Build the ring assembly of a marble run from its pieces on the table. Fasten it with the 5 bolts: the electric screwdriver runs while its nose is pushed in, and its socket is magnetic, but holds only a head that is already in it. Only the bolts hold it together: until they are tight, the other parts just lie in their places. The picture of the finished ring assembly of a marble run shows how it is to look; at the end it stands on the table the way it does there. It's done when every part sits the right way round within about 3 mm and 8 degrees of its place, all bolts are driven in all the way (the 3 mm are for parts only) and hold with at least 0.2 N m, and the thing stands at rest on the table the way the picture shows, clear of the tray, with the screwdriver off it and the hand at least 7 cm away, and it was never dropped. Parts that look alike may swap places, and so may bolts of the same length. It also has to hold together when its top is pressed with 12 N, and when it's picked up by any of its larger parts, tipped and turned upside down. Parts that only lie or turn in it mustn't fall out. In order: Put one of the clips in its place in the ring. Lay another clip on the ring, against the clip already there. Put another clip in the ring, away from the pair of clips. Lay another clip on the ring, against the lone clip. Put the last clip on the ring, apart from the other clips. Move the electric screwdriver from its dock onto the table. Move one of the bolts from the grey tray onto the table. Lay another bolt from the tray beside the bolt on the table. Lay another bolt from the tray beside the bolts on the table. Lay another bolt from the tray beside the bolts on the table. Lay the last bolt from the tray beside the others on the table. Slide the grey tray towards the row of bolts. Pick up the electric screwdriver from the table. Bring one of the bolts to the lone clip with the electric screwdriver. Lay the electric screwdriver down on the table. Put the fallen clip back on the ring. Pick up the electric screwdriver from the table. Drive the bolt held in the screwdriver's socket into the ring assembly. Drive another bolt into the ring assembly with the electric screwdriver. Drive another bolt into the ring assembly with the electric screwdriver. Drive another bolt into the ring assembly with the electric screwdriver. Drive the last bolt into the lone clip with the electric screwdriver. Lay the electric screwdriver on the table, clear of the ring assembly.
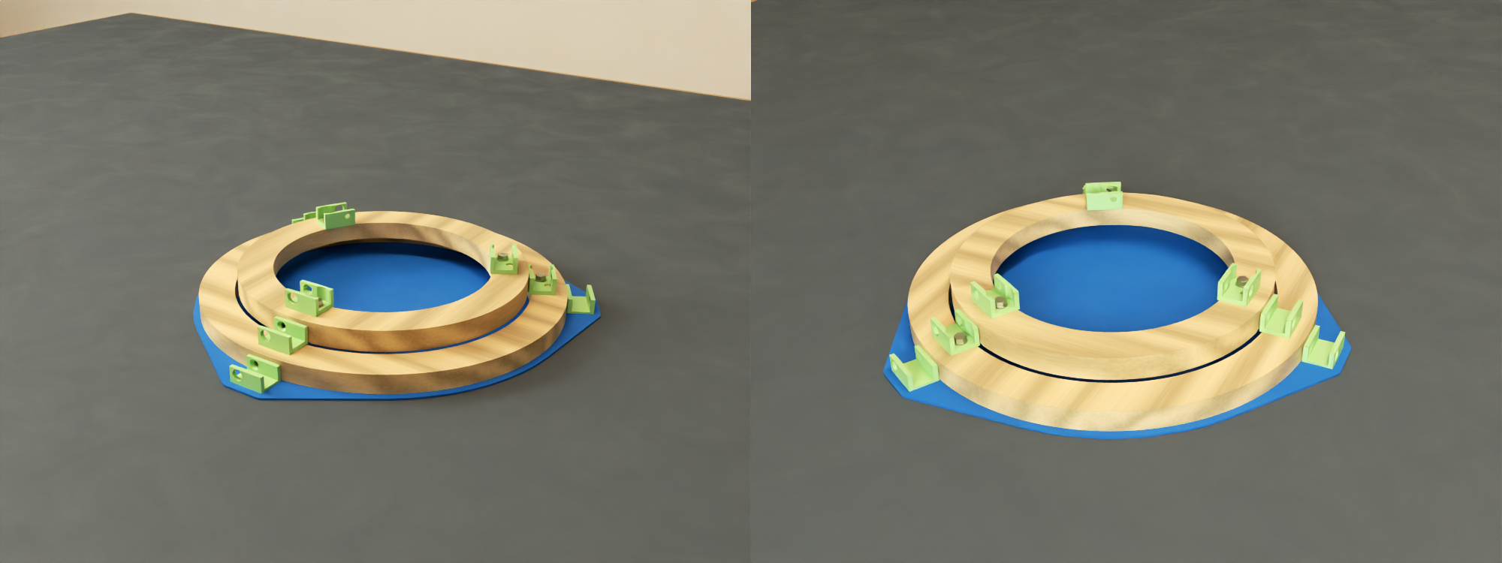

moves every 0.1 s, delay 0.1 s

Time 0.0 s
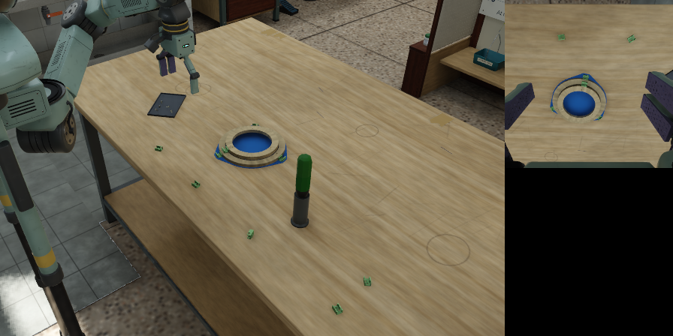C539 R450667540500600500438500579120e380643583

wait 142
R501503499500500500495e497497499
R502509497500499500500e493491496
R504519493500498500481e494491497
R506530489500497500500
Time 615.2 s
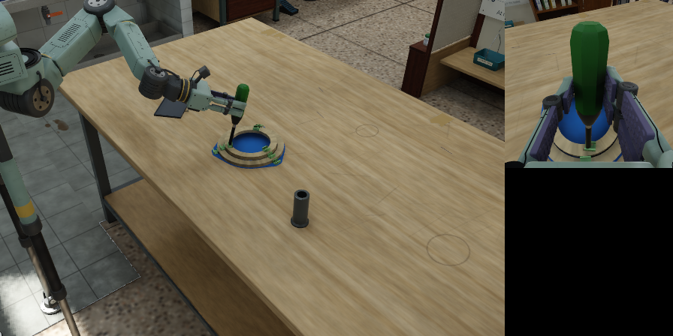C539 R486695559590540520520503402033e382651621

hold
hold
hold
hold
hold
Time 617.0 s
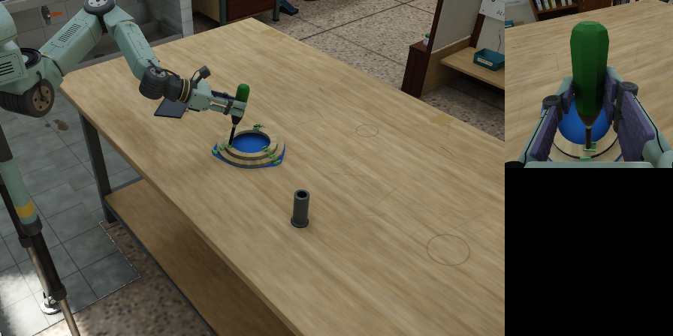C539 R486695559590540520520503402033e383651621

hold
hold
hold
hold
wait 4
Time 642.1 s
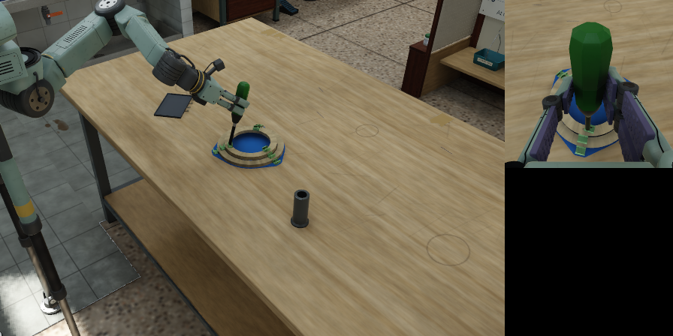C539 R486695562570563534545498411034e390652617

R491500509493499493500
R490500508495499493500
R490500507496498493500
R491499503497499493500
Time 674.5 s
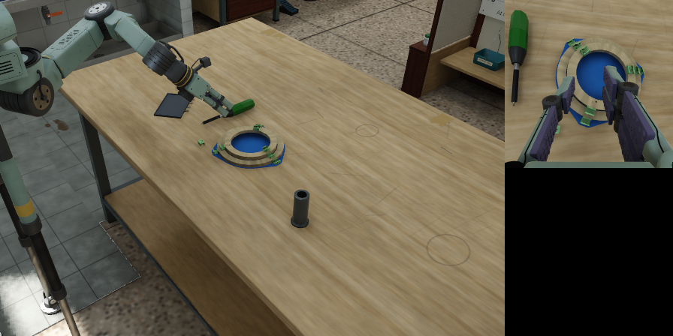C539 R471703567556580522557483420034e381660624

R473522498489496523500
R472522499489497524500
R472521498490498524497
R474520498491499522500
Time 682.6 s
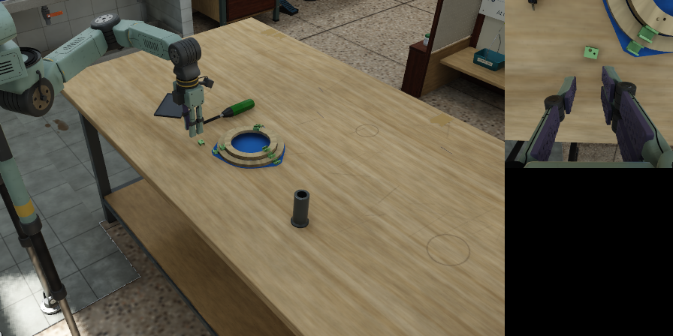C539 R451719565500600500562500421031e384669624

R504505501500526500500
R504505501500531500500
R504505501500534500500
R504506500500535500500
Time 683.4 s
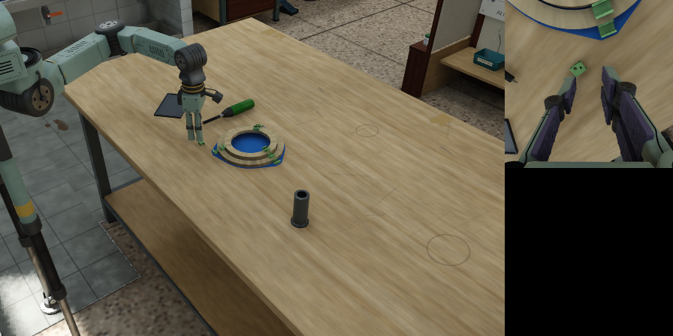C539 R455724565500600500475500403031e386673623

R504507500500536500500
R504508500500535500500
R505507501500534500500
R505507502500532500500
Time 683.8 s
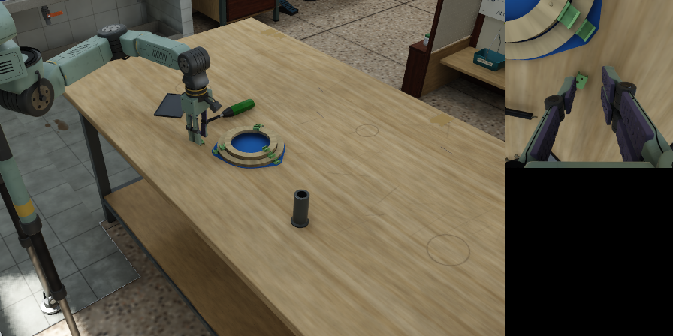C539 R457727566500600500432500427031e388676623

R504508501500528499500
R503510500500520499500
R502510500500512500500
R502508500
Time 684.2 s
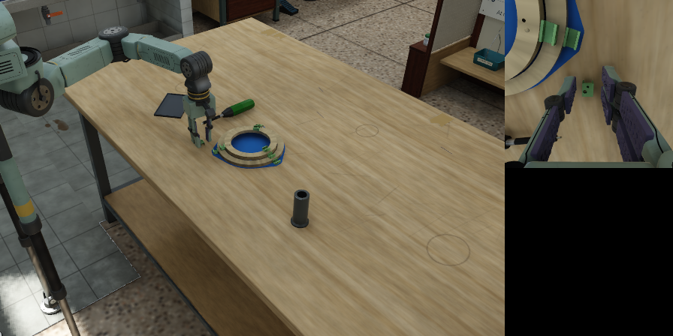C539 R458730566500600500413500451031e388678622

R501505500500501500494
hold
hold
hold
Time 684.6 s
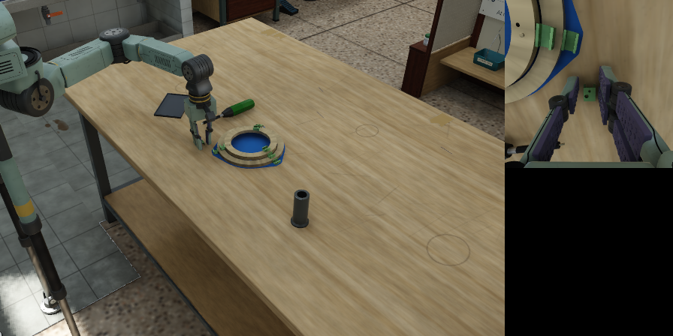C539 R459732566500600500412500452025e388679622

R500500500500500500484
hold
hold
hold
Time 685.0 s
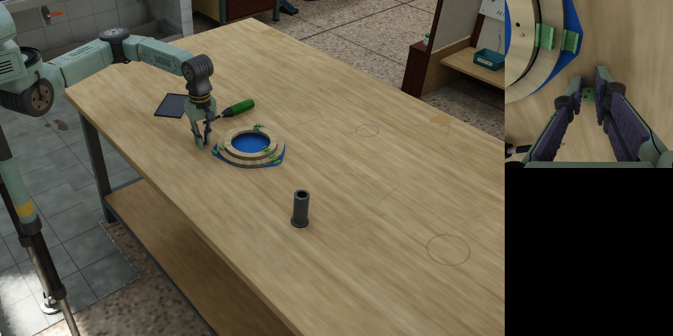C539 R459732566500600500412500452014e388679622

hold
R500500500500500500494
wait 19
R500499500
R500496500
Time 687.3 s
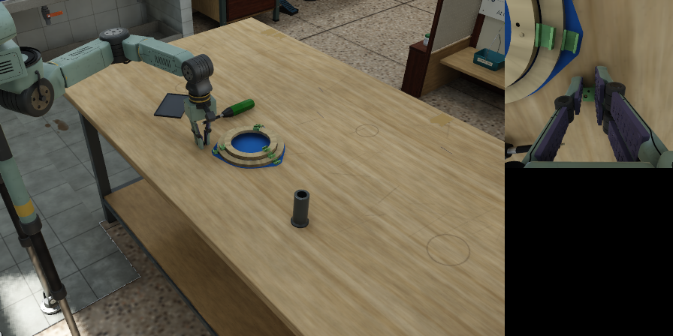C539 R459732566500600500412500452014e388679622

R500492499499499500500
R500487496497496498500
R501484491495492496500
R503483484491487494500e494507503
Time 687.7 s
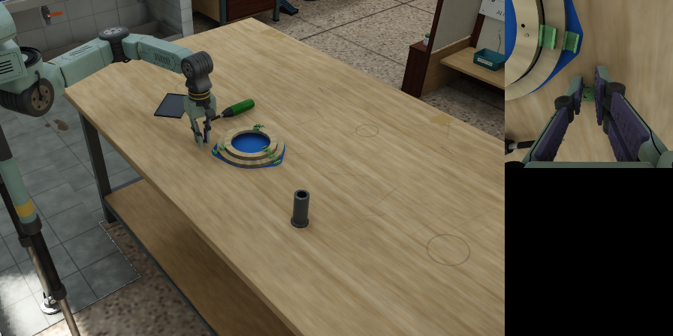C539 R459728565502600497414500449014e387678623

R504484478488483492500
R505486474487480489500
R505489474487479487500
R506491475487479486500
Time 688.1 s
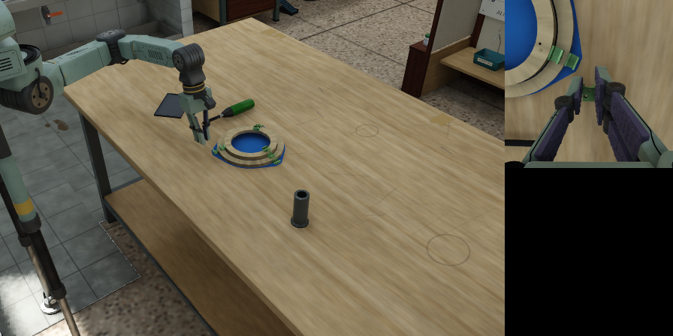C539 R461721555517597484430501429014e383683625

R506495476489480487500
R506498476491480486500
R506500476492481486500
R505500477493481485500
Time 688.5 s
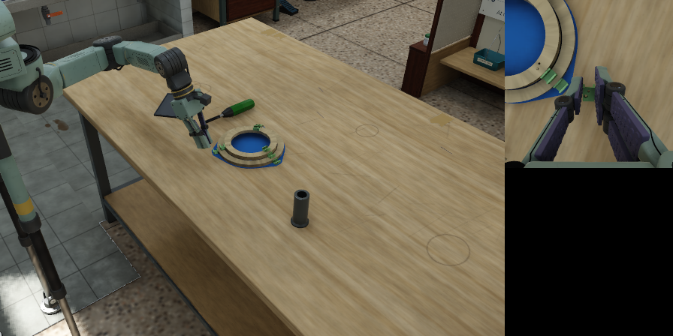C539 R463719546541589479453501412014e381689625

R505500478494481485500
R505499478495480484500
R505499478496480484500
R505499479497480484500
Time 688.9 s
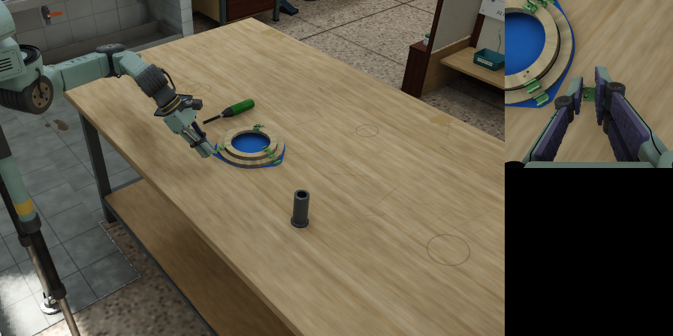C539 R465719537564576486479500402014e386694622

R505500479499481484500
R505501479500481483500e543509470
R505504478501480483500e550497463
R505506478502481484500e553482457
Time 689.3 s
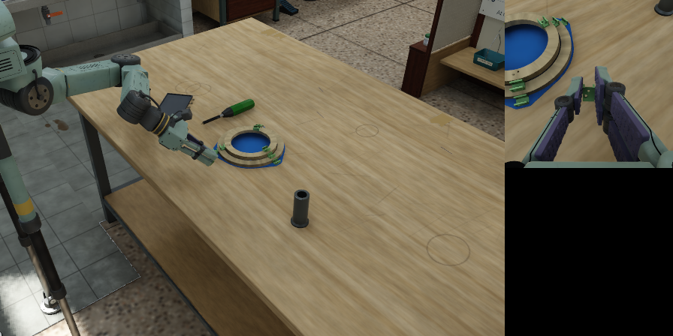C539 R467720528581559505506500400014e402697610

R505507478503482486500e551474452
R503512480503486489500e542477453
R502516483502490493500e532481459
R502518488501495496500e521483471
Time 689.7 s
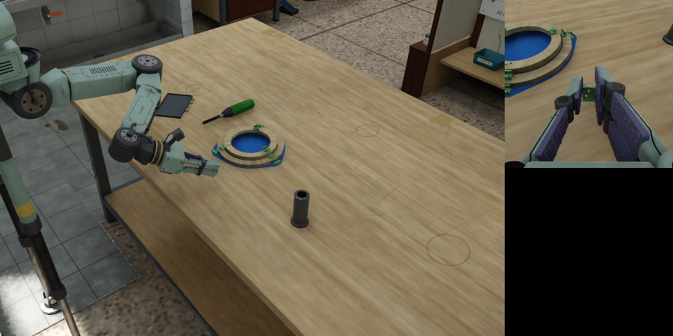C539 R469724519587543525528500404014e419688592

R502516491e513486481
R502510495e507487490
R500505498
R500502500e501495498
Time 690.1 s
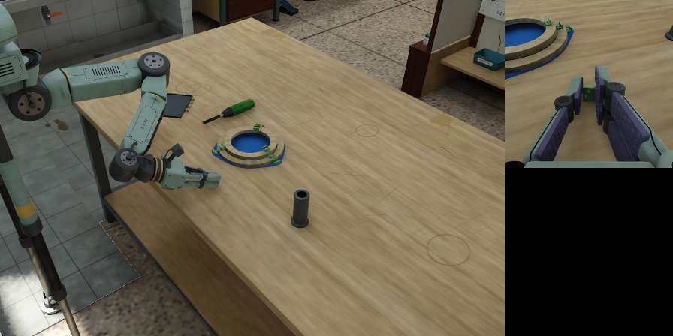C539 R470730516587540528531500405014e423683586

hold
hold
hold
hold
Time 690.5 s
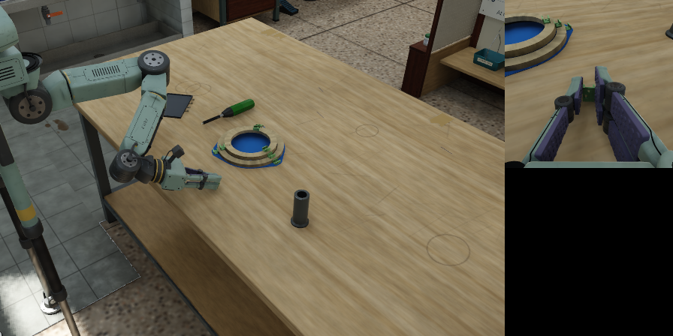C539 R469730516587541528531500405014e423682586

R500500500500500500516
hold
hold
hold
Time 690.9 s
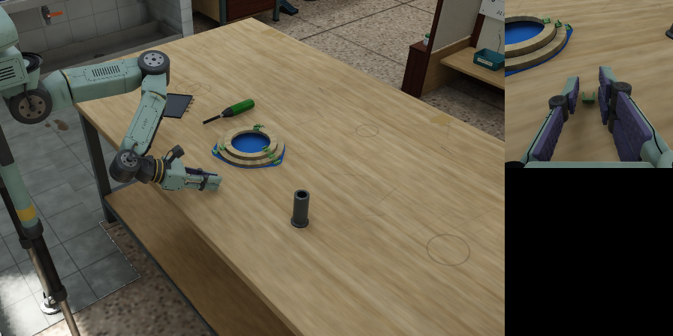C539 R469730516587541528531500405031e423682586

hold
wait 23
R500499500
R500497500e501493498
R500494501e501486498
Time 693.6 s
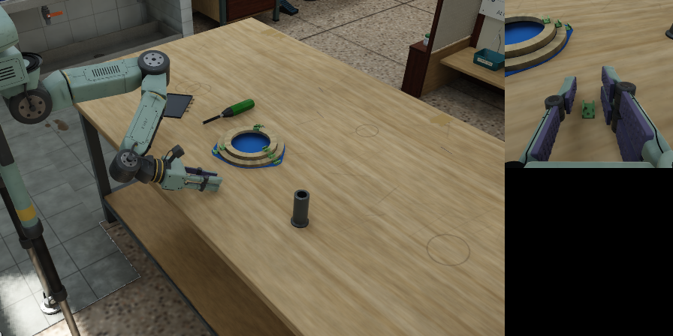C539 R469729516587541528531500405030e423681586

R500490501e499481500
R500488501500502502500
R500489499499507505500e490493517
R500491500498511508500
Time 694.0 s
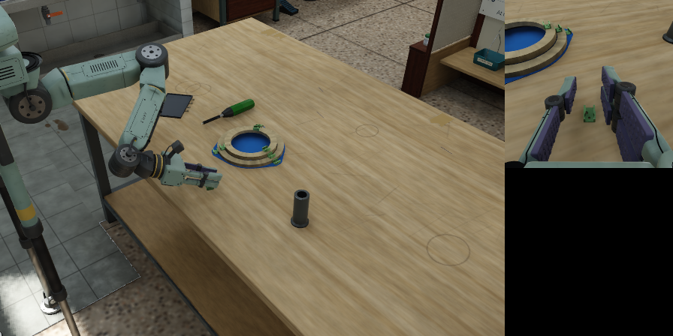C539 R470725516587544524527500404030e422676589

R500498499497515511500
R500501499498519514500
R499502498499521515500
R499503498500521515500
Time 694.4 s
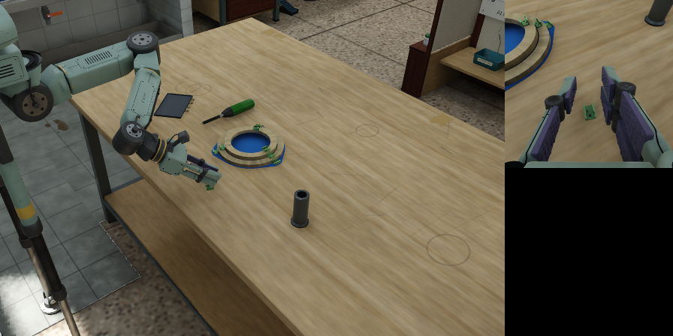C539 R469724516581559503503501400030e412671602

R499503498500521515500
R499503499501522516500
R499503499502522515500
R499502499504521515500
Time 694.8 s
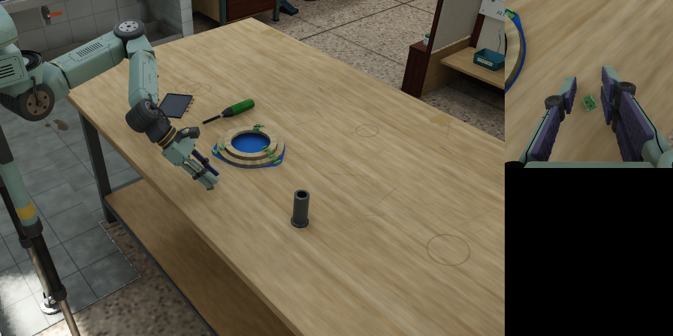C539 R469726515564575483474500404030e402666611

R498503500505521515500
R498502500506521514500
R499503500507521514500
R499503499508521513500
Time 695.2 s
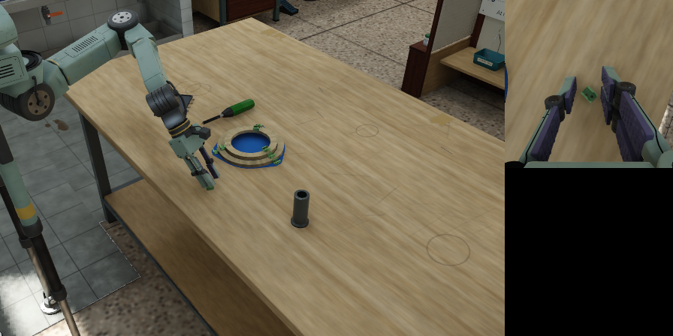C539 R468727515541587474447500415030e401660610

R499502499509522512500
R498502499510522511500
R499502500511521511500
R499503501512520510500e519502478
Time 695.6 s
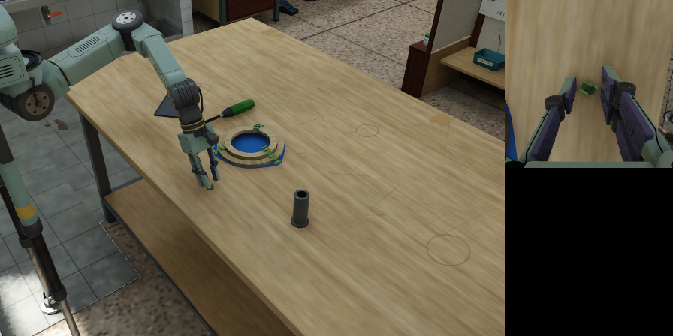C539 R468728515519596478424500435030e407659604

R499503501513520509500
R499503501513520508500
R500502501512519506500
R500505502511516505500
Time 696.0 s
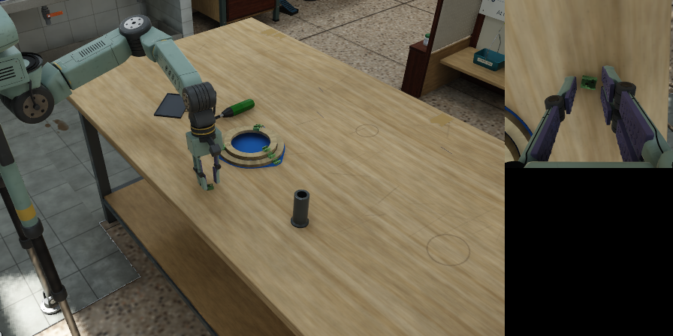C539 R467729515503600492409500459030e415659595

R500507502508511503500
R500508501505506501500
R500507500
R500505499501501500495
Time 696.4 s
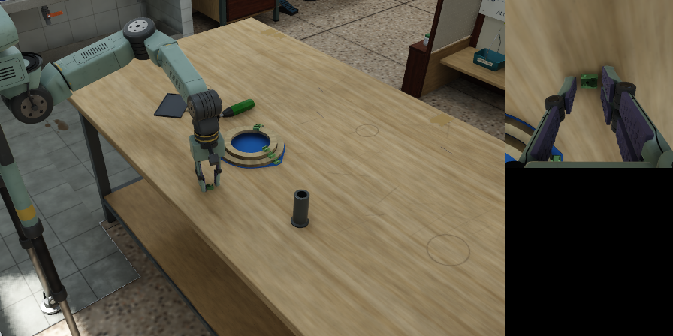C539 R467732516500600500405500470030e417659591

hold
R500501500
R500500500500500500505
hold
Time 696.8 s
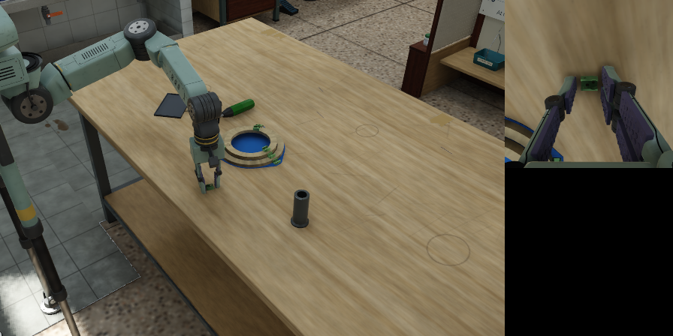C539 R467733516500600500405500470028e418660590

hold
R500500500500500500487
hold
hold
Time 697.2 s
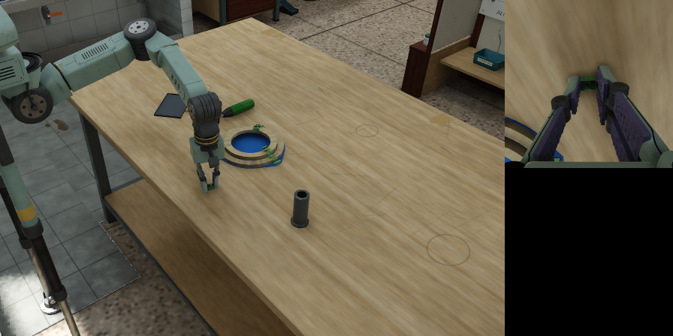C539 R467733516500600500405500470020e418660590

hold
R500500500500500500492
hold
hold
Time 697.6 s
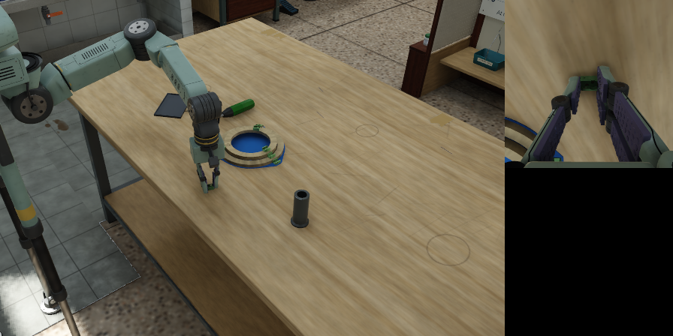C539 R467733516500600500405500470019e418660590

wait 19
R500497500
R501492500500499500500
R502487505500495500500
R503483511500490500500
R504481519500482500500
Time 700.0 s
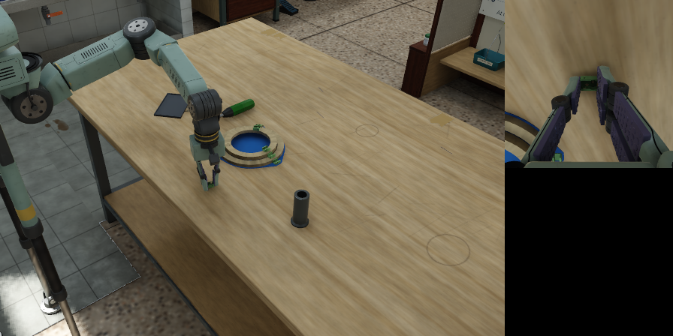C539 R468729517500600500406500466019e416657591

R505481525500475500500
R506484531500470500500
R506488533500467500500
R507493535500466500500e487504518
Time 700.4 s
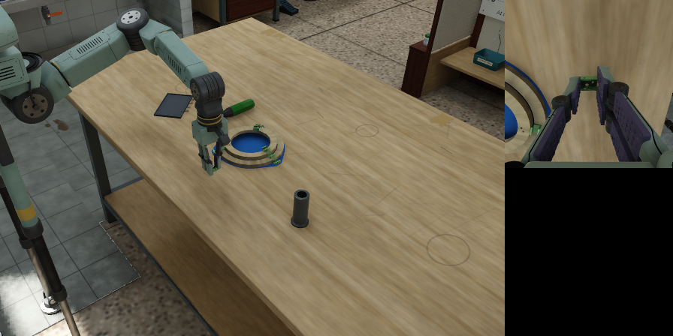C539 R470722527500600500425500434019e410652597

R507497535500467500500
R508500535500466500500
R508500534500466500500
R509501534501467500500
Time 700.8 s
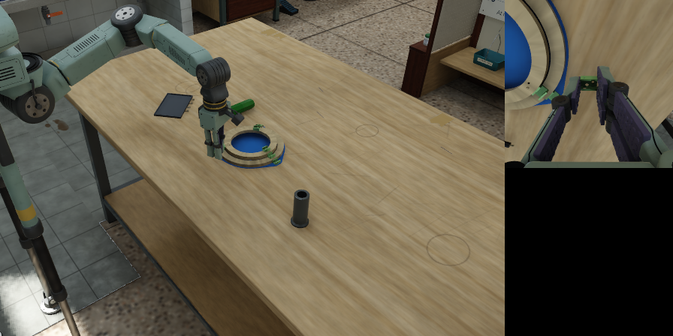C539 R473721542500600500463500407019e405653603

R509502534501467500500e490500510
R508502531500469500500
R506502527500473500500
R505500521500479500500
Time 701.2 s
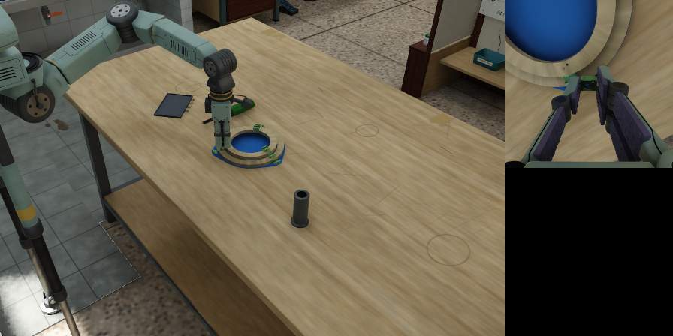C539 R476721555500600500508500400019e402653607

R503500514500487500500
R502500507500493500500
hold
R500500500
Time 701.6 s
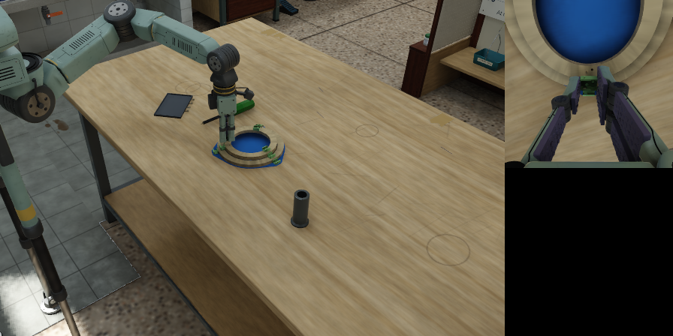C539 R478721560500600500525500403019e401652607

hold
hold
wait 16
R501501500
R502503500
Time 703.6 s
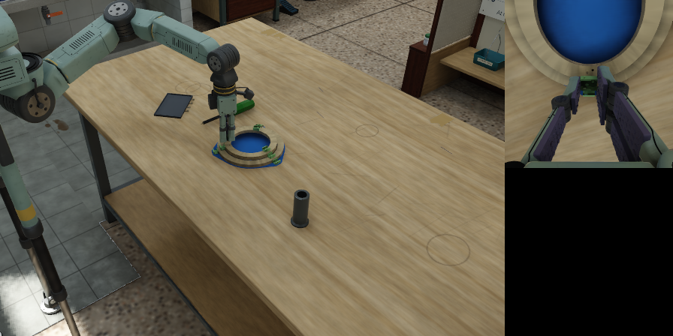C539 R478721560500600500525500403019e401652607

R503505500
R504507501
R504507501500501500500
R503507501
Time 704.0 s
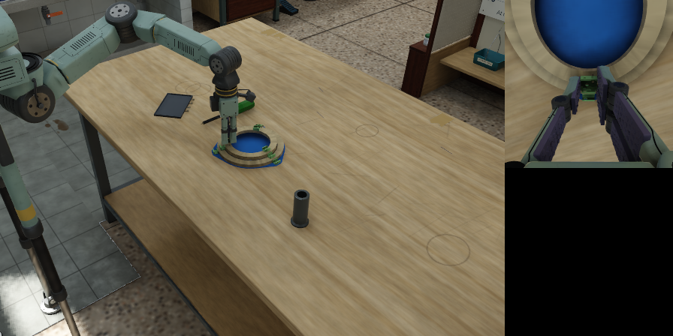C539 R479724560499600500525500403019e402654607

R501506500
R500505500
hold
hold
